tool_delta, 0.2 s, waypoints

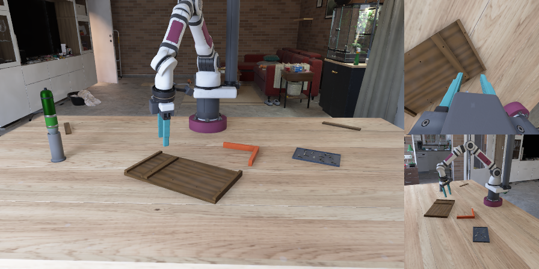R -124 320 854, -8 97 22, -39 -24 89, 42. Camera 410, 0 34 94, 100 0 0

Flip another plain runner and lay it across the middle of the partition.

R528543509494498518500
